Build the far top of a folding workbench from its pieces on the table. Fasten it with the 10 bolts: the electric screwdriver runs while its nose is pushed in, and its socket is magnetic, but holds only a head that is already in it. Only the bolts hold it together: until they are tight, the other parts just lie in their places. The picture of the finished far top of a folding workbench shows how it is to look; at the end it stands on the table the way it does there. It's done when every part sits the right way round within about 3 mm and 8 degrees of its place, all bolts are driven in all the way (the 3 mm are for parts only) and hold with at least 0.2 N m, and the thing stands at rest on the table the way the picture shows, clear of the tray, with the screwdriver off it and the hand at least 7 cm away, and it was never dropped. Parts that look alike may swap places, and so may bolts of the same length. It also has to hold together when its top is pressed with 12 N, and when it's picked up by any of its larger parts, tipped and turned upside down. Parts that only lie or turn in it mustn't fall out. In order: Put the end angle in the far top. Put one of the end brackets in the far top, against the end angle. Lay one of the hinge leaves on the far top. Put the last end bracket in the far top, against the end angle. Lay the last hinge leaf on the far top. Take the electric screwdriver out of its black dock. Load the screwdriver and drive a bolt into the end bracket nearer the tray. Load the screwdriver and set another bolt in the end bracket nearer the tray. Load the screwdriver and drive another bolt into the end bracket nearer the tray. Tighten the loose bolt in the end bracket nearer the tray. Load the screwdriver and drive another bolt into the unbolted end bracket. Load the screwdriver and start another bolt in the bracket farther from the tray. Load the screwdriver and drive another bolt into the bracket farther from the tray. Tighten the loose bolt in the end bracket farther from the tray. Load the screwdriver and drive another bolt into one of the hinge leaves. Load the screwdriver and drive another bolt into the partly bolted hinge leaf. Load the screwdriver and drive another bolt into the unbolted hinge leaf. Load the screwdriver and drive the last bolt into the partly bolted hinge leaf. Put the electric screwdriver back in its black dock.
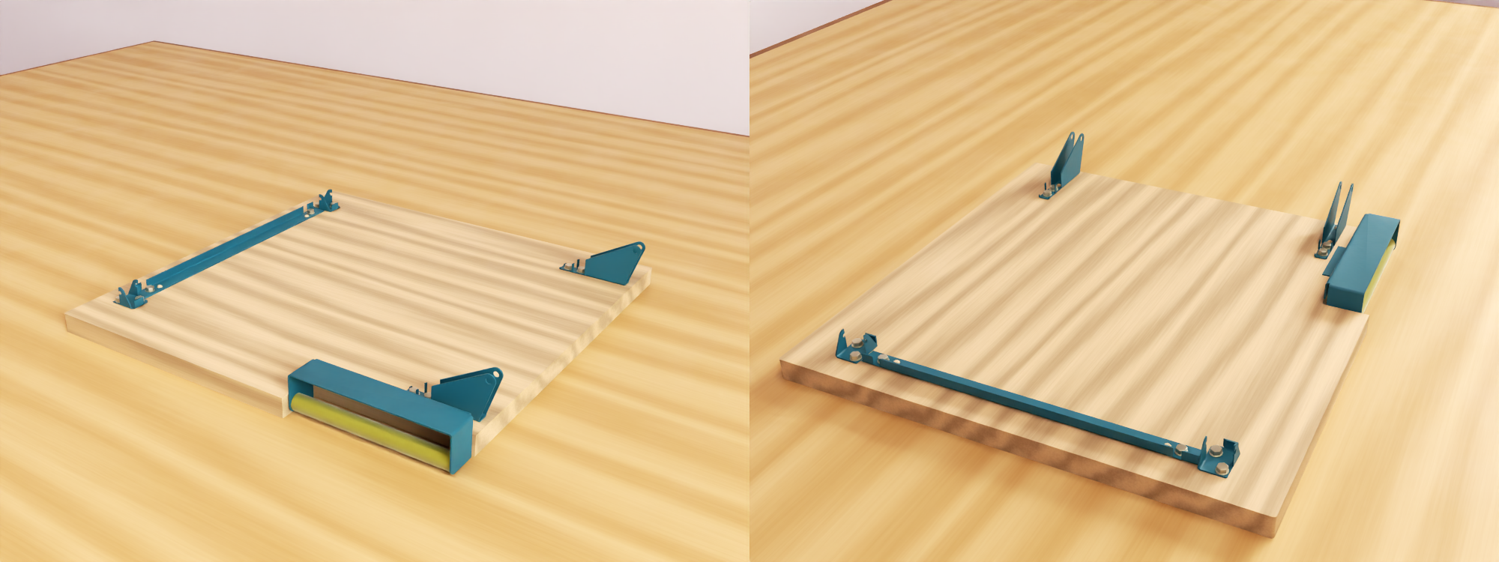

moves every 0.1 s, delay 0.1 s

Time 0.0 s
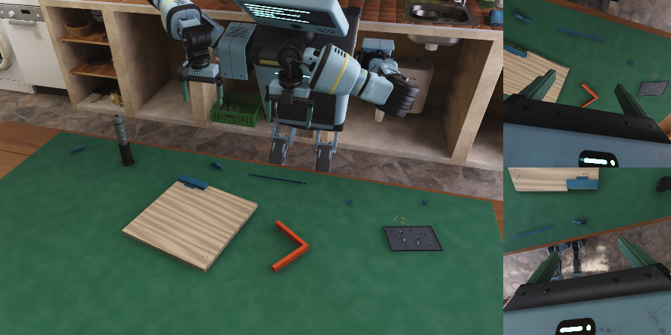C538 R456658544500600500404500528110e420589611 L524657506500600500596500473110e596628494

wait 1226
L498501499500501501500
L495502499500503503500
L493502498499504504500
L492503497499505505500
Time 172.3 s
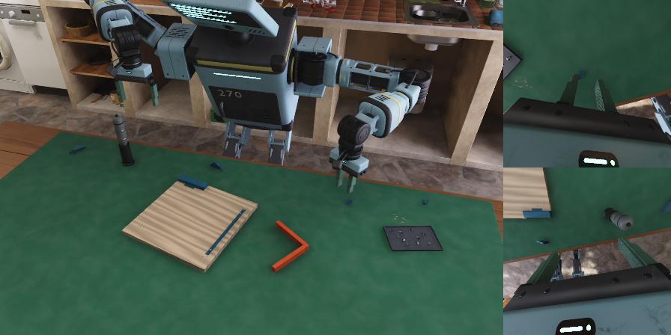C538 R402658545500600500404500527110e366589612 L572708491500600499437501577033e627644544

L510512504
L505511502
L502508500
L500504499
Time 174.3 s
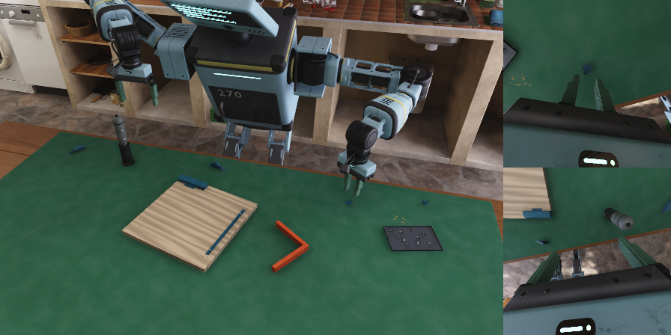C538 R402658545500600500404500527110e366589612 L577714493500600499438501578029e629645548

L500501500
L500502500
L500505499
L500509498
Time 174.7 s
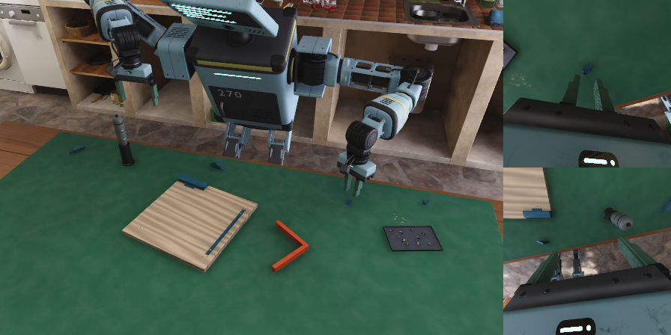C538 R402658545500600500404500527110e366589612 L577715493500600499438501578027e629645548

L500511498
L501512498
L501511498
L500509499
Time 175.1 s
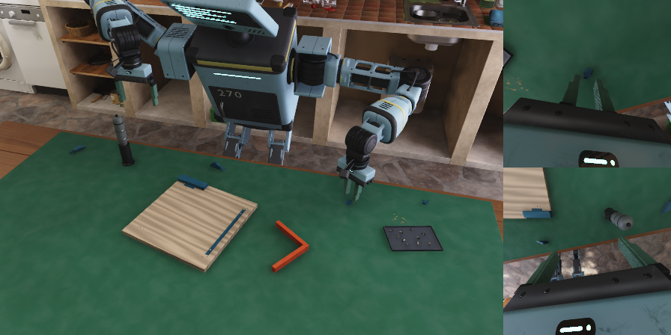C538 R402658545500600500404500527110e366589612 L577719492500600499438501578027e629646547

L499506500
L499504501
hold
hold
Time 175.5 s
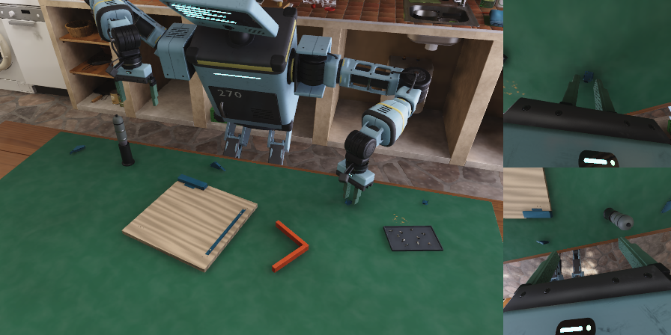C538 R402658545500600500404500527110e366589612 L577722492500600499438501578027e628646546

L500500500500500500496
hold
L500500500500500500496
hold
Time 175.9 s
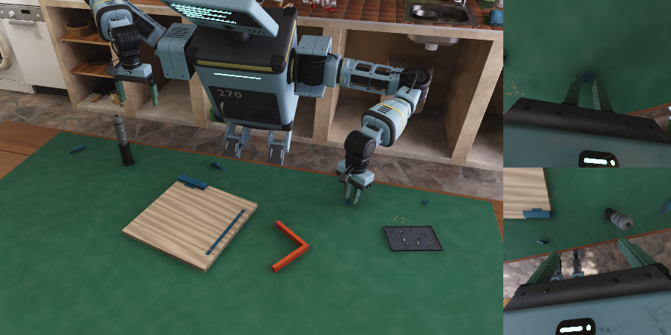C538 R402658545500600500404500527110e366589612 L577722492500600499438501578023e628646546

L500500500500500500496
hold
L500500500500500500496
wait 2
L500497500
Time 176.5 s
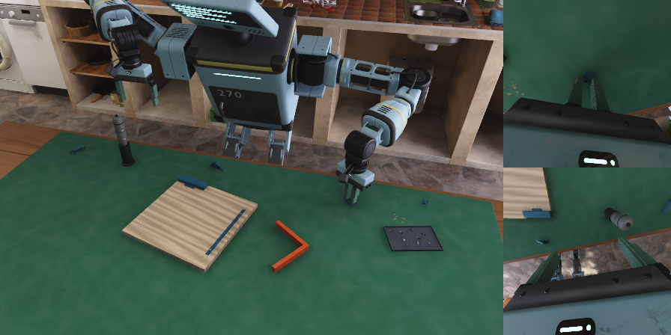C538 R402658545500600500404500527110e366589612 L577722492500600499438501578016e628646546

L500493500
L501486500
L502481499
L501481499
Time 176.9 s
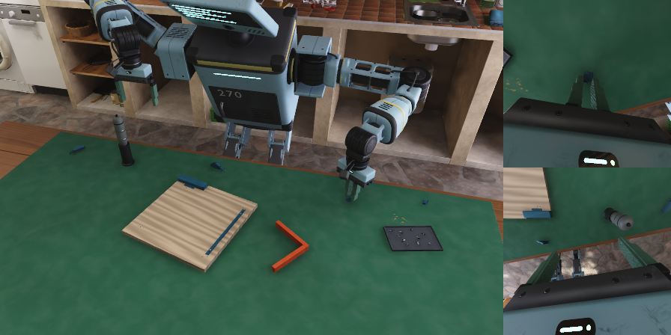C538 R402658545500600500404500527110e366589612 L577718492500600499438501578016e629646547

L500484500
L499489500
L499494500
L499498500
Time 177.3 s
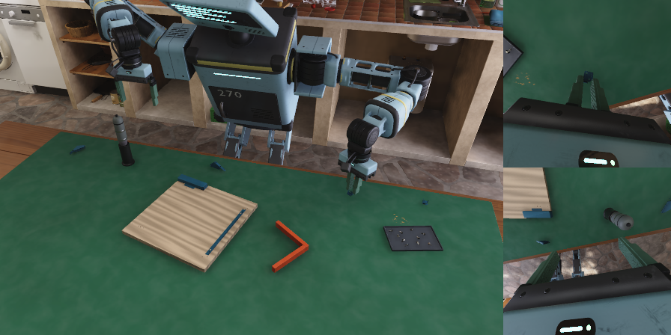C538 R402658545500600500404500527110e366589612 L577711492500600499438501578016e629645548

L500499500
hold
hold
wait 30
L499497500
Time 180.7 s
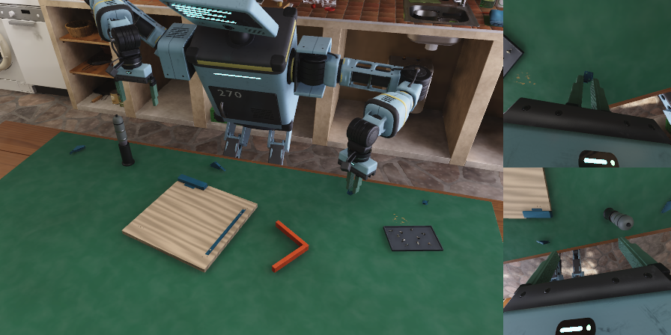C538 R402658545500600500404500527110e366589612 L577711492500600499438501578016e629645548

L498494500500499500500
L492494500500495500500
L484494500500490500500
L474496498500483500500
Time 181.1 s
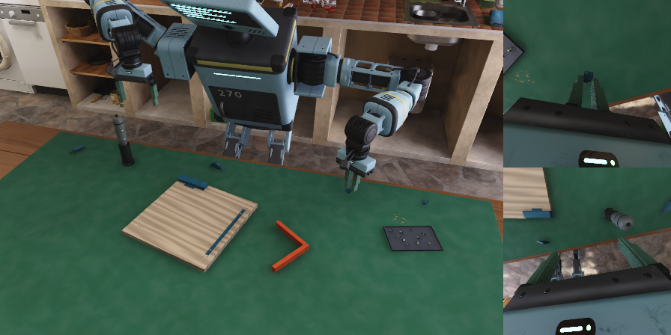C538 R402658545500600500404500527110e366589612 L575709492500600499434501575016e629645547

L466500496500478500500e486496472
Re500499500 L460501496500475500500
L457501496500472500500e479496465
Re500503501 L457501496500471500500
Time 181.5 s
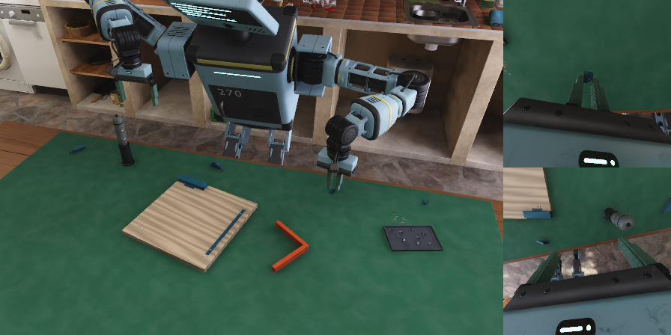C538 R402659545500600500404500527110e366588612 L559709490501600500412501548016e623644536

L456499493500472501500e473495465
L456501495500472501500
L455499494499472500500
L456501494500472500500
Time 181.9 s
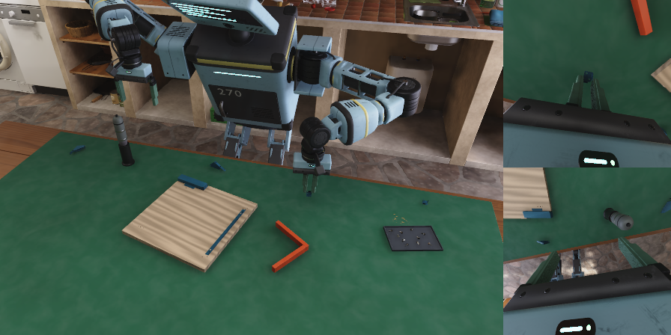C538 R402658545500600500404500527110e367588612 L539709488500600499400500506016e611643520

L457498492500472500500e465498472
L456498494500471500500
L455498497500471501500
L455498497500472501500
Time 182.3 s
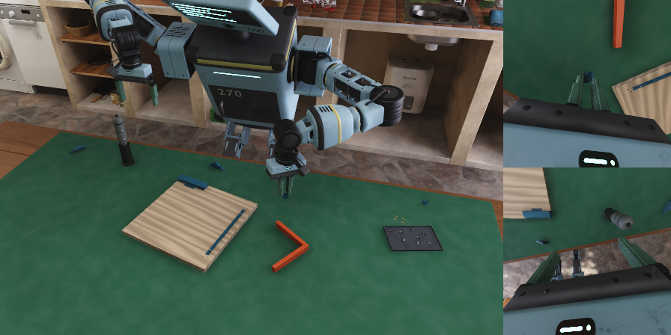C538 R402658545500600500404500527110e366588612 L517708485500600500409500458016e591643504

L456499496500472500500e460498481
L456501497500472500500
L458501498499474500500
L465502497499477501500
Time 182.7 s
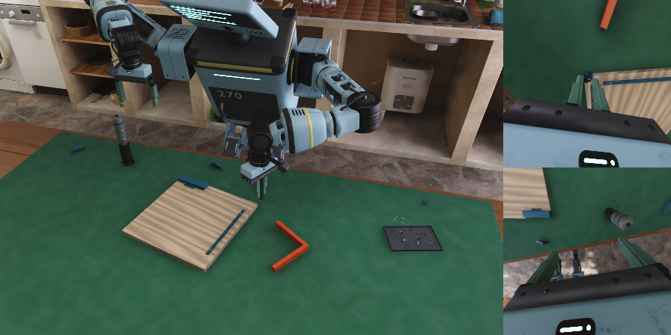C538 R402658545500600500404500527110e367590613 L500708484500600500431500428016e577643498

L473505496500482501500
L483509497500488500500
L491513499500493500500
L496513500
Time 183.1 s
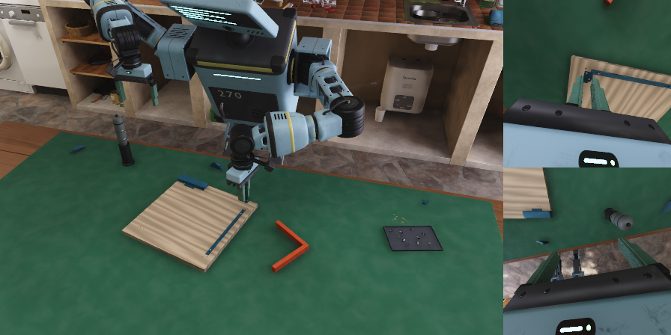C538 R402658545500600500404500527110e367590613 L490711482500600499450500413016e565645495

L499510500
hold
hold
hold
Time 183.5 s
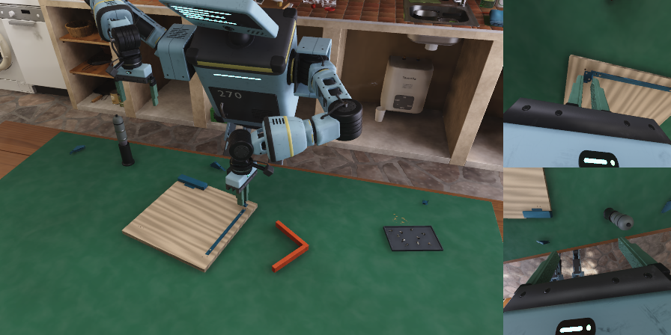C538 R402658545500600500404500527110e367590613 L489714482500600499451500413016e564647495

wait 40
L500501501
L501502501
L502503501
L502504502
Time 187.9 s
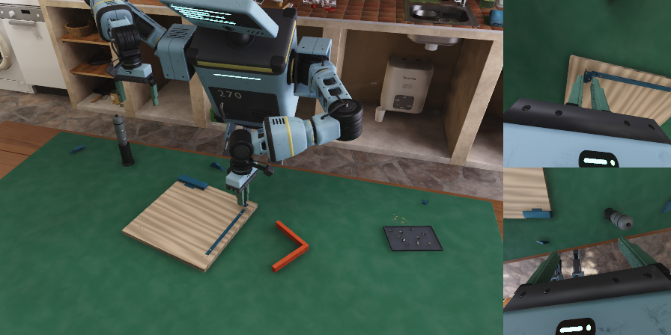C538 R402658545500600500404500527110e367590613 L489715483500600499451499413016e564647495

L501506502
L500507501
L500506500500499501500
L499505498
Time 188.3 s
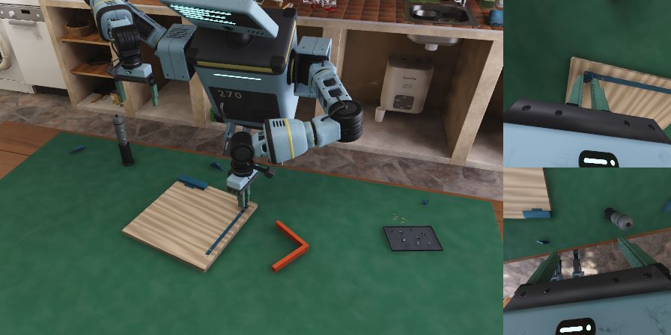C538 R402658545500600500404500527110e367590613 L490718483500600500451500413016e565649495

L499503499500500500500
hold
L500501501
hold
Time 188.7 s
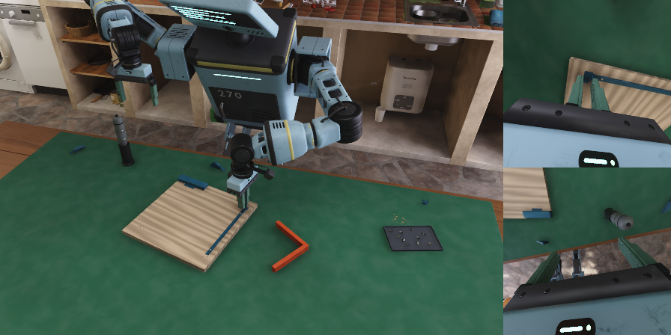C538 R402658545500600500404500527110e367590613 L489719483500600499451499413016e564649495

hold
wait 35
L500501500500500500514
L500501500500500500509
L500500500
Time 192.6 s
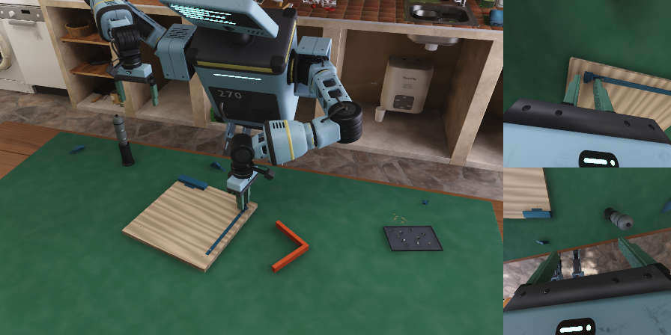C538 R402658545500600500404500527110e367590613 L489719483499600499451499413030e565650495

L500496500
L500491500
L499485499
L499479499
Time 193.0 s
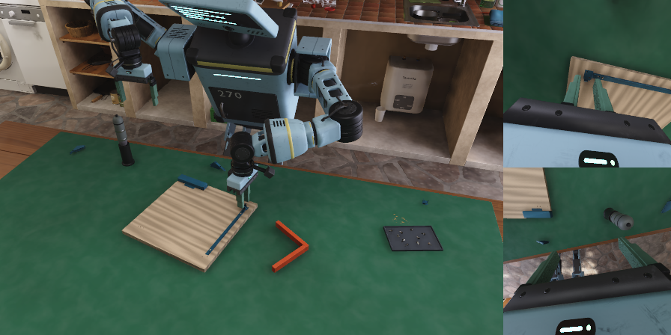C538 R402658545500600500404500527110e367590613 L489715483499600499451499413025e565648495

L500480500
L501486500
L500492500
hold
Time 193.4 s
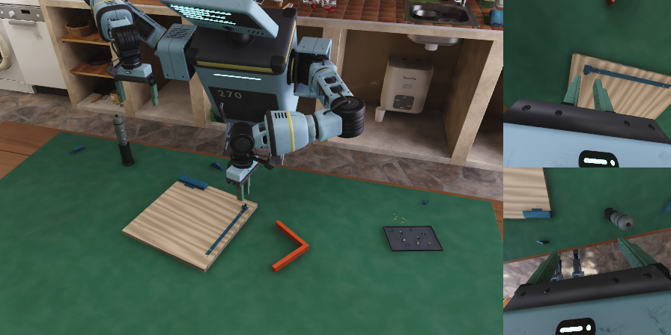C538 R402658545500600500404500527110e367590613 L489709483499600499451499413025e565645495

hold
hold
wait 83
L500497501
L500495502500502500500
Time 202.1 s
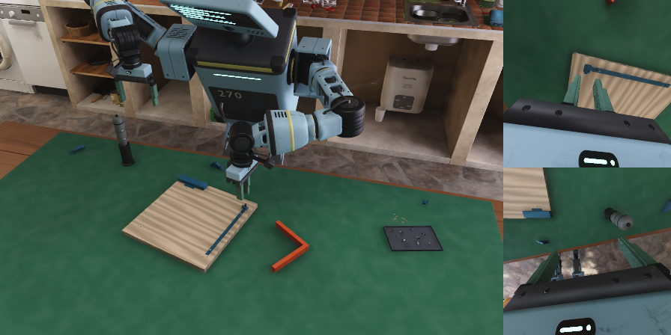C538 R402658545500600500404500527110e367590613 L489708483499600499451499413025e565645495

L499495504500507500500
L497496507500512500503
L494498511500518500500
L493501515500524500496
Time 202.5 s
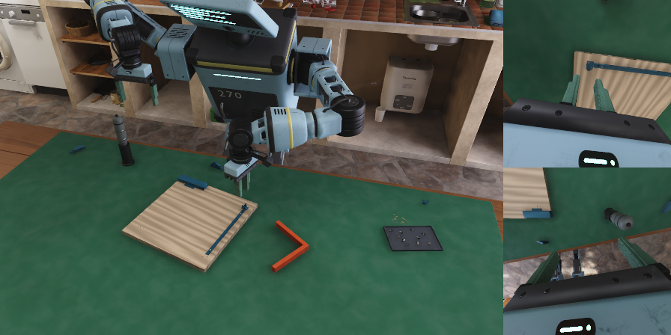C538 R402658545500600500404500527110e367590613 L488706486499600500440499420028e565644495

L493502518500527500500e494497499
L494501518500528500500
L493500518500529500500
L491500519500529500500
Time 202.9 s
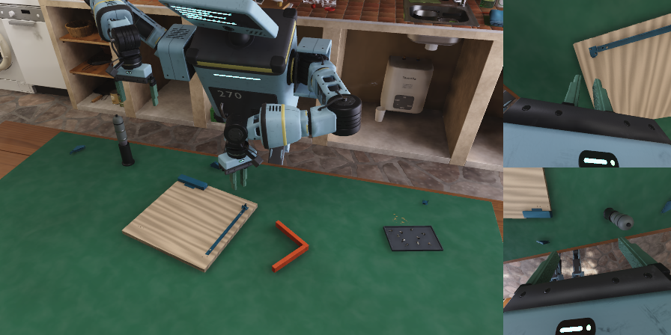C538 R402658545500600500404500527110e367590613 L485707493499600500413499452023e563643495

L491500518500529500500
L492500517500529500500
L492501517500529500500
L491501518500528500500
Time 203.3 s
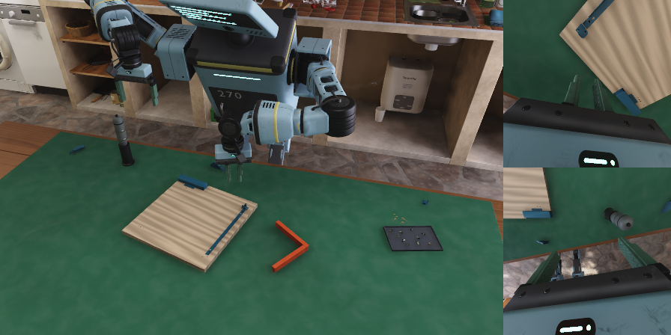C538 R402658545500600500404500527110e367590613 L481707501500600500400500495023e559644494

L491501519500529500500e488497499
L492501518500529500500
L493501518500529500500
L493501518500528500500
